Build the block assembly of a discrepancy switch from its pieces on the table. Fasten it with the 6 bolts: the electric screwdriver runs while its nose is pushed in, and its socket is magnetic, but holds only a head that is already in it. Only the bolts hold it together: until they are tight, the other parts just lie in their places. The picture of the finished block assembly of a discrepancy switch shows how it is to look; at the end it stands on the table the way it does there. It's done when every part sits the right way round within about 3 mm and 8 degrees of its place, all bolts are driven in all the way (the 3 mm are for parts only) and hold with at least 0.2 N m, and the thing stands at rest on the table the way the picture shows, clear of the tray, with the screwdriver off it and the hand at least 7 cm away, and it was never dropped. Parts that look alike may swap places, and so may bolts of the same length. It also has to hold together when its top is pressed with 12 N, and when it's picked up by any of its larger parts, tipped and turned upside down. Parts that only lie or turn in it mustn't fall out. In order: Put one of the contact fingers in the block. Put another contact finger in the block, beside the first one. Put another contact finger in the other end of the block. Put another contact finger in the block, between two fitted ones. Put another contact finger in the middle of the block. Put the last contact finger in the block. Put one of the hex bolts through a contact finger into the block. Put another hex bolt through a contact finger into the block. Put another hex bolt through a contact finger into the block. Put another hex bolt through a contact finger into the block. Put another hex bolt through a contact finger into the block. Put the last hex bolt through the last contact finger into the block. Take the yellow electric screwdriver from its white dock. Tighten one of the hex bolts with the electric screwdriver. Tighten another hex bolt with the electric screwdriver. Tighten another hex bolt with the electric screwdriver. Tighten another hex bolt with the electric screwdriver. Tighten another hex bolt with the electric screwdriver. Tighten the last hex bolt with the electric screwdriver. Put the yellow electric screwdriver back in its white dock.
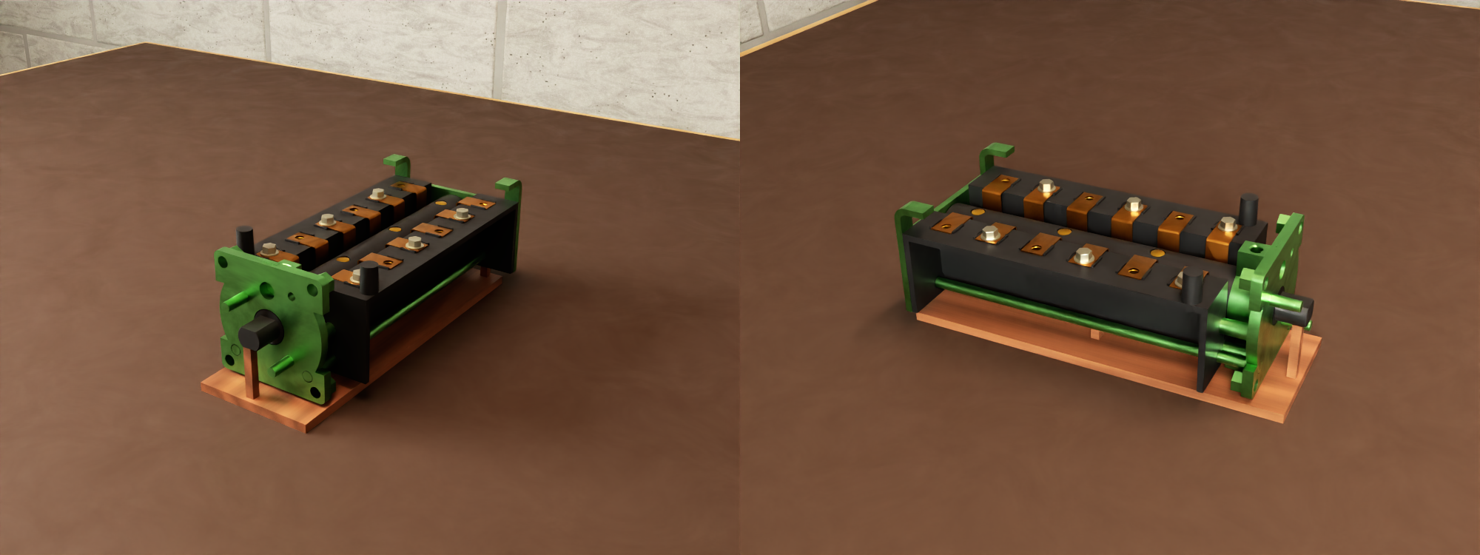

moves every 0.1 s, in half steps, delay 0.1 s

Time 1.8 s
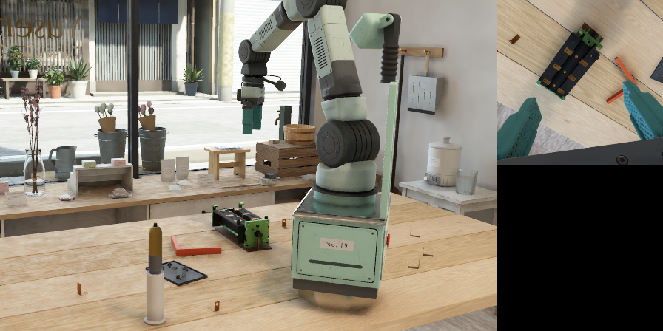C512 R505577721500600500473500404094e543483658

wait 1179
R500500500500500500460
R492500492500500500460
R483502481500500500460
R471504467
R458508458500502500460
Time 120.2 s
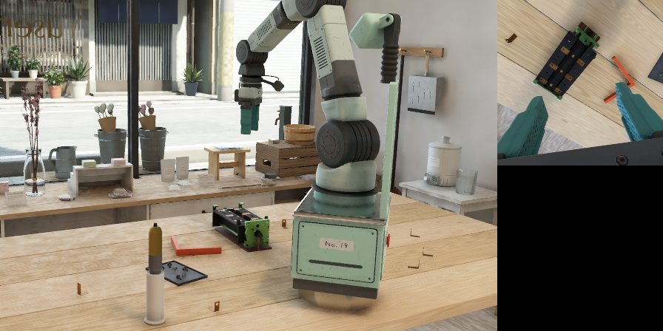C512 R501577717500600500473500404064e543483656

R450512444500504500462
R443512430500504500500
R443512422500506500500
R443514416500508500500
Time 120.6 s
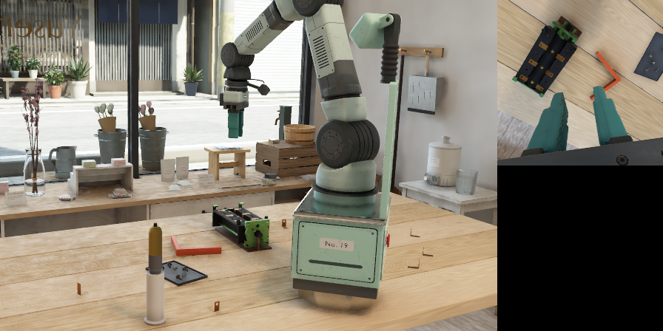C512 R489580702500600500470500405026e540482652

R449514414500510500500
R450514410500512500500
R458514410498512502500
R460514406498512502500
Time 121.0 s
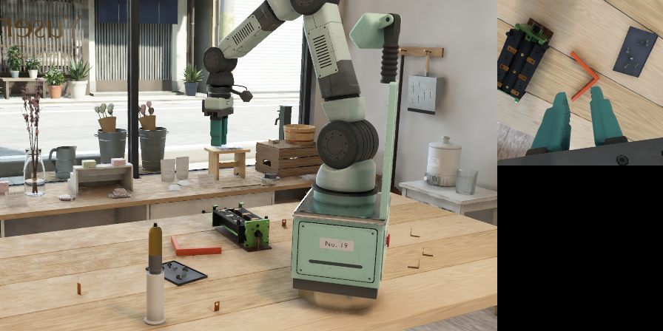C512 R479583683500600500462500408026e538481647

R466514401500512502500
R470514399500512502500
R476516401502512504500
R482518401502512506500
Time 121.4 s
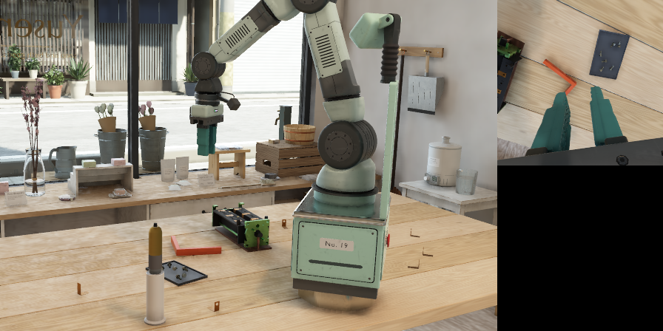C512 R472586662498600502454501411026e537481641

R488518402502512508500
R492518400504512508500
R500518404504512508500
R506520402504512510500
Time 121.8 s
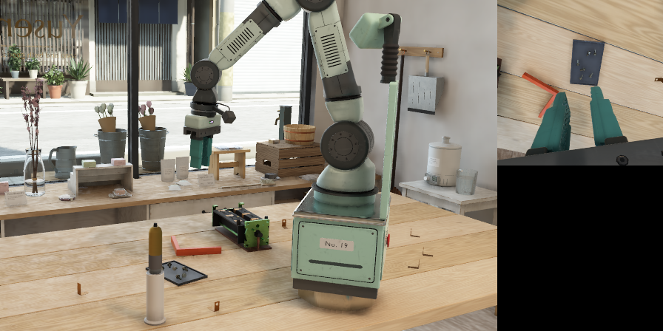C512 R471590641493600505446501416026e538480635

R512526403504512510500
R516536407506512508500
R519550415506512508500
R521560427504512508500
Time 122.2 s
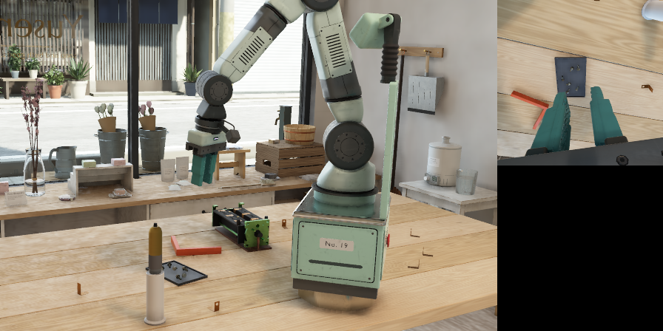C512 R474598621487599511439501421026e535481628

R523570433504512508500
R522576441506512508500
R520582447506512508500
R518584453506514508500
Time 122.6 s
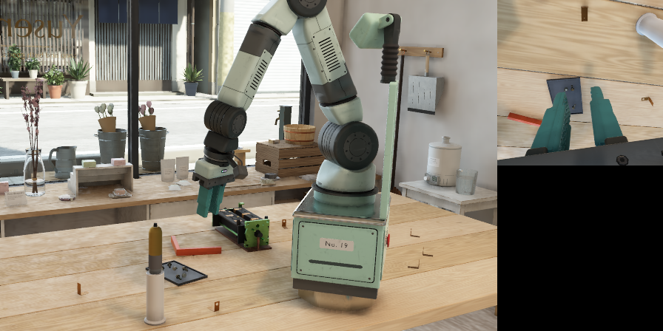C512 R479615607483597517432501426026e524486615

R516586457506512508500
R516590461506512508500
R517588465506510508500e494576356
R517586467504508508500
